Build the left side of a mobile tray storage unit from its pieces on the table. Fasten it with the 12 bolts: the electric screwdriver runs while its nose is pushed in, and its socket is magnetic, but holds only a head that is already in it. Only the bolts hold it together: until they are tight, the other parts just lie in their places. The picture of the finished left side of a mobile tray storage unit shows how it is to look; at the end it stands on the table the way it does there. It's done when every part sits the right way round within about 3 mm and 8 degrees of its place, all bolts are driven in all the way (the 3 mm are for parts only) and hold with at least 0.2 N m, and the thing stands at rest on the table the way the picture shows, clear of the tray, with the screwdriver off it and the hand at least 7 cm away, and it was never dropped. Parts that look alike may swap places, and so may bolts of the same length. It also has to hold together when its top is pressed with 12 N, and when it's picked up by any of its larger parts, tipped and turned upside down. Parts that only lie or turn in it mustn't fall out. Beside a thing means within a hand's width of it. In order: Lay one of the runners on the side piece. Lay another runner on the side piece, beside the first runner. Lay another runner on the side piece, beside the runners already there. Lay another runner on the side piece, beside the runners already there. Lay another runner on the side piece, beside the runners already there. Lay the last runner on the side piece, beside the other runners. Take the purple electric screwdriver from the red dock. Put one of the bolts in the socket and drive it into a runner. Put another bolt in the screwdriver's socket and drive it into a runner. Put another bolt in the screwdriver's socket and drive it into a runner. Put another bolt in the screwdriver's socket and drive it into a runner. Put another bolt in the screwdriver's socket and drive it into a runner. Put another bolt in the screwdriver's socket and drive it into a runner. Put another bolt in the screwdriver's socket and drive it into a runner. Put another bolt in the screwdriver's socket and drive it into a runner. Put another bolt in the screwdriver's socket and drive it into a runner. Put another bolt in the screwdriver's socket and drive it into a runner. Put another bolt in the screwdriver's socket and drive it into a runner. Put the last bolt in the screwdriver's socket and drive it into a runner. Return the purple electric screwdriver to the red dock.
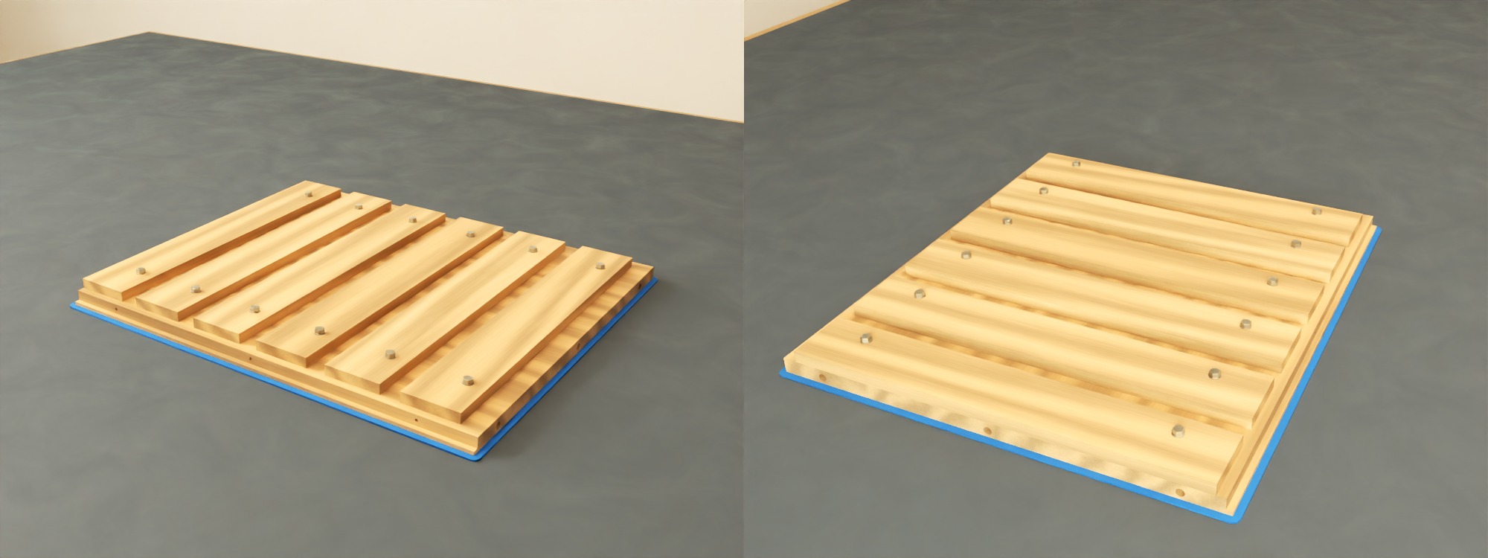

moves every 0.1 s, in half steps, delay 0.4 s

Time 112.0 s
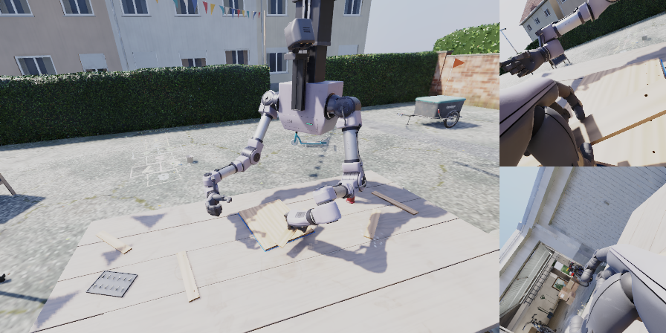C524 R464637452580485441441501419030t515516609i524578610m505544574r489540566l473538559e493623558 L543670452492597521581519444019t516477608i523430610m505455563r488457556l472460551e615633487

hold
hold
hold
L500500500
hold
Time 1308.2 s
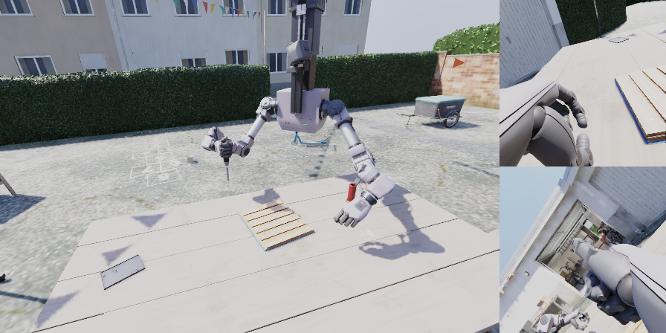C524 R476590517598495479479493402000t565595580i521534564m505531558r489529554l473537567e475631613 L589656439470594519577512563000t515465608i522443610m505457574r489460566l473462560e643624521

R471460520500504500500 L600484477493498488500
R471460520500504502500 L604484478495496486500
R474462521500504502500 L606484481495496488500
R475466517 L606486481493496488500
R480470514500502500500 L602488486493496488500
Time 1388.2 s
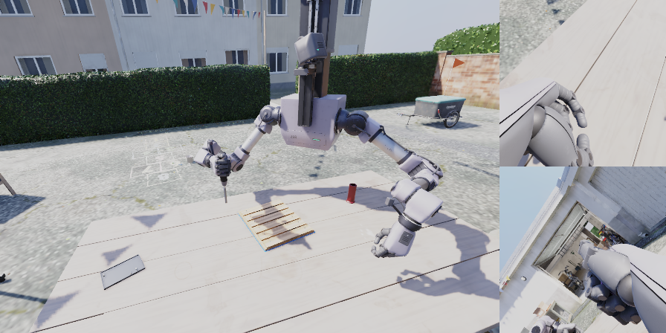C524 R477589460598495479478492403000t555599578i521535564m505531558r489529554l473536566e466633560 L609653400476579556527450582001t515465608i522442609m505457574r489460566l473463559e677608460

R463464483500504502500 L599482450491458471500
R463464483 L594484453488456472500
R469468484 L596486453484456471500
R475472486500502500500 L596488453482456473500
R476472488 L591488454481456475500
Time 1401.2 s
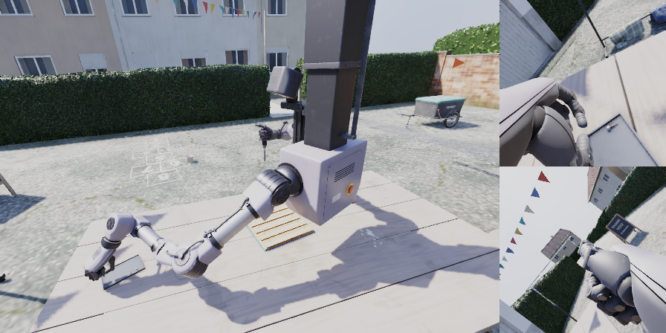C524 R506598581445494417417491556000t555599578i521535563m505532558r489529554l474536566e597648552 L348678404501600501579499561001t515465608i522442609m505457574r489460566l473463559e443642388

hold
L500500500
hold
hold
hold
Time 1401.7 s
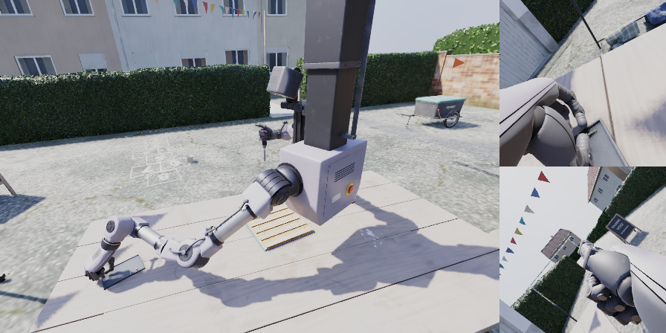C524 R506598581445494417417491556000t555599578i521535563m505532558r489529554l474536566e597648552 L345683407500600501580500560001t515465608i522442609m505457574r489460566l473463559e442645393

L500502500
L500506500
L500506500
L500506500
L500506502
L500506502
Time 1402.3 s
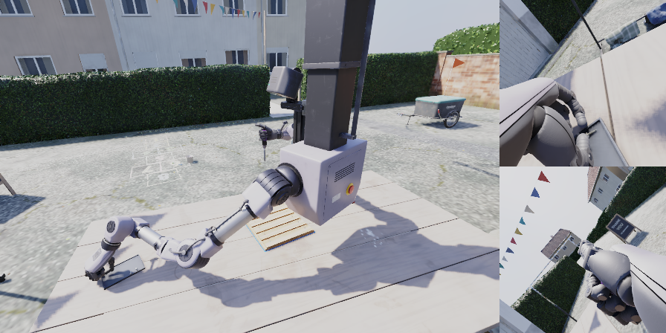C524 R506598581445494417417491556000t555599578i521535563m505532558r489529554l474536566e597648552 L345683407500600501580500560001t515465608i522442609m505457574r489460566l473463559e443645393

L500506502
L502508500i500499501
L502500500
hold
Li500498502
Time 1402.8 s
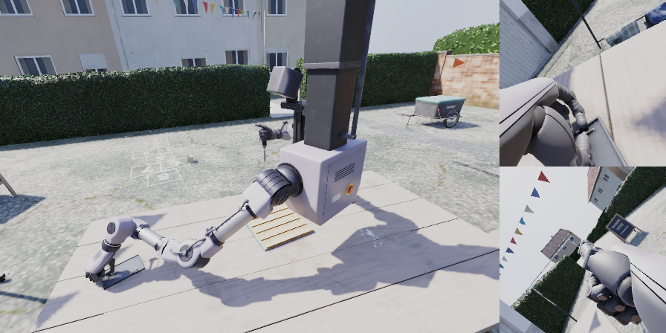C524 R506598581445494417417491556000t555599578i521535563m505532558r489529554l474536566e597648552 L345684407500600500580500560000t515465608i522443608m505457574r489460566l473463559e443645394

hold
hold
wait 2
L503500503500496500500
L505500505498490500500
L508502510500482500500i500499501
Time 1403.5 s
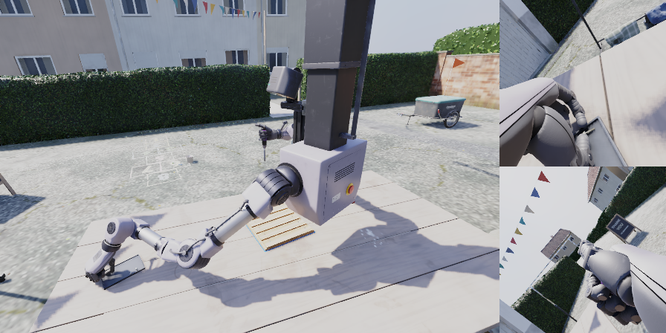C524 R506598581445494417417491556000t555599578i521535563m505532558r489529554l474536566e597648552 L345684407500600501580500560001t515465608i522442609m505457574r489460566l473463559e443645393

L511502513500476500500
L511502513500472500500
L509504513500468500500
L505502514500468500500i500501500
L503500513498474500500
L502498511498480500500i500501499
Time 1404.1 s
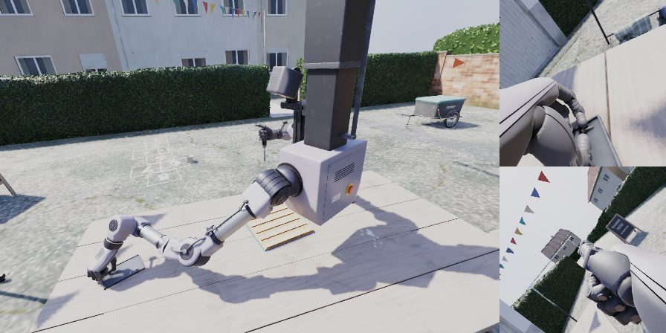C524 R506598581445494417417491556000t555599578i521535563m505532558r489529554l474536566e597648552 L347684409500600500571500571001t515465608i522441610m505457574r489460566l473463559e442646400

L501498506500486500500
L498492501500488500500
L496486499500488498500
L494474501500488500500
L496468501500488500500
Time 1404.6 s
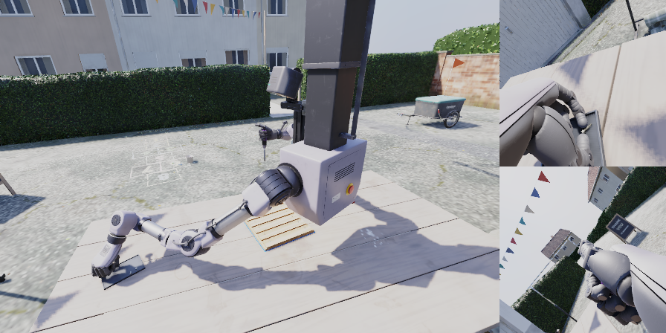C524 R506598581445494417417491556000t555599578i521535563m505532558r489529554l474536566e597648552 L348684412499600500552500586001t515465608i522442610m505457574r489460566l473463559e440645410

L516468500500488500500
L534470502500488500500
L531484501
hold
hold
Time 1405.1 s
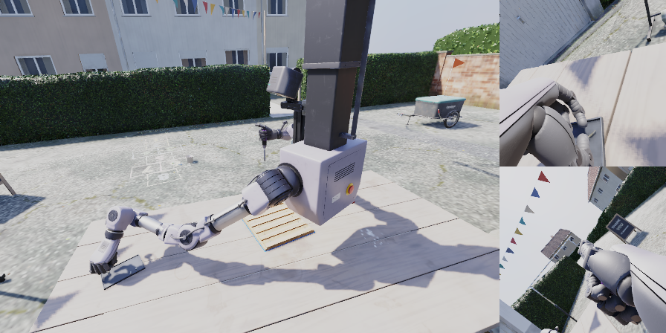C524 R506598581445494417417491556000t555599578i521535563m505532558r489529554l474536566e597648552 L348678412500600501543499590001t515465608i522442610m505457574r489460566l473463559e438642413

hold
hold
hold
hold
hold
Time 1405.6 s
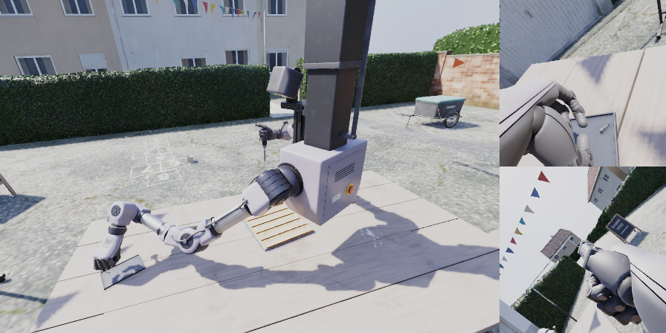C524 R506598581445494417417491556000t555599578i521535563m505532558r489529554l474536566e597648552 L352675412500600501539500592001t515465608i522442610m505457574r489460566l473463559e439644410

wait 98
L500500500500504500500
L498500500500512500500
L496500499500524500500
L495500497500538500500
R499498498 L491500494500550500500
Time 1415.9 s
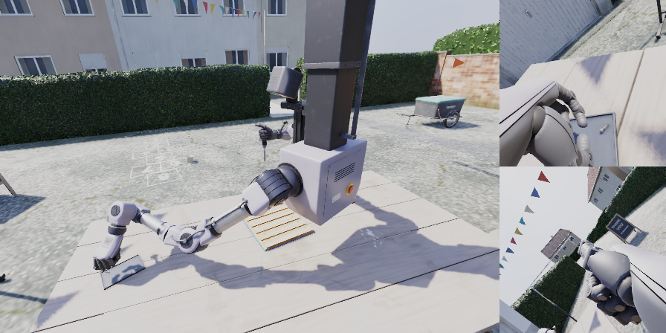C524 R506598581445494417417491556000t555599578i521535563m505532558r489529554l474536566e597648552 L352675412500600501539500592001t515465608i522442610m505457574r489460566l473463559e439644410

R500498498 L490498491500562500500
L487496493500566500500
L487496493500568500500
L487496495502570500500
L486496497502572500500
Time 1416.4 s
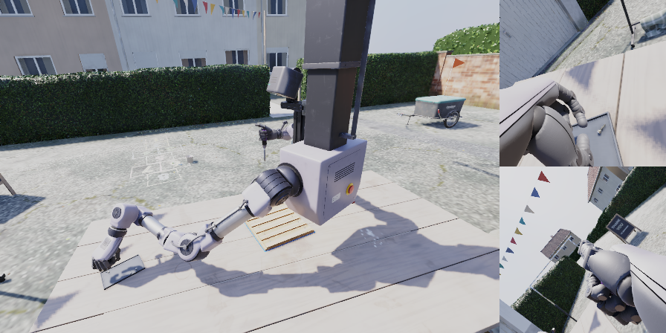C524 R506598581445494417417491556000t555599578i521535563m505532558r489529554l474536566e597648552 L350675411500600500571500571001t515465608i522442610m505457574r489460566l473463559e442645396

L487496495502570500500
L489496495502568500500
L486494497502568500500
L486494497502564500500
L487496495502560500500
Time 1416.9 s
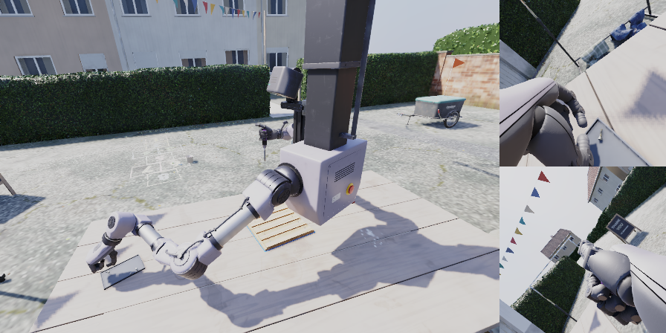C524 R507598581445494417417491556000t555599578i521535563m505532558r489529554l474536566e597648552 L348675409500600499597500523001t515465608i522442610m505457574r489460566l473463559e444632373

L487498495502556500500
L487498495502552499500
L491498496500548498500
L493498496500548500500
L491498494500546502500
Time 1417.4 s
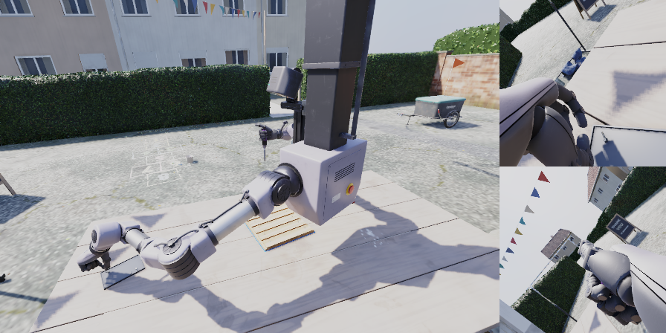C524 R506598581445494417417491556000t555599578i521535563m505532558r489529554l474536566e597648552 L344674408500600499592500461001t515465608i522442610m505457574r489460566l473463559e442619367

L491498494500544500500
L491500496500540500500
L494500501500532500500
L498500501498522500500
L500500500498512500500
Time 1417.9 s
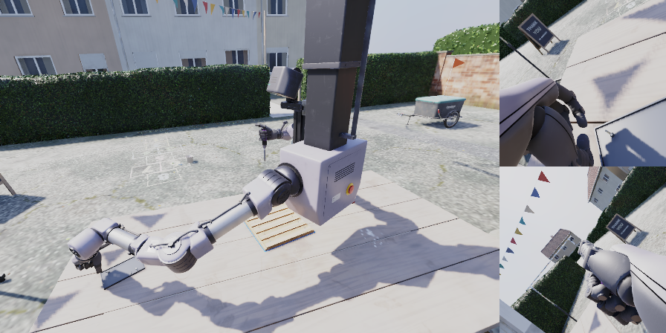C524 R506598581445494417417491556000t555599578i521535563m505532558r489529554l474536566e597648552 L342674406500600500569500427001t515465608i522442610m505457574r489460566l473463559e437624378

L500500498498506500500
L500500498
hold
hold
hold
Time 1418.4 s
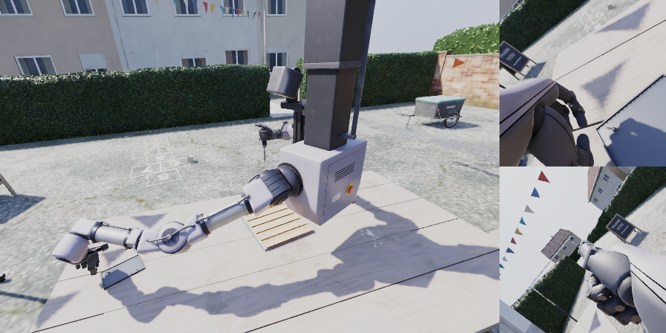C524 R506598581445494417417491556000t555599578i521535563m505532558r489529554l474536566e597648552 L341674406500600500555500416001t515465608i522442610m505457574r489460566l473463559e432623389

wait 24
L501504504t500498500i500502500
L507516514500508500500t500495500i499505500
L513526524500514500500
L514532528502518500500t500496500i499505500
L514534526500516500500t500497500i499504500
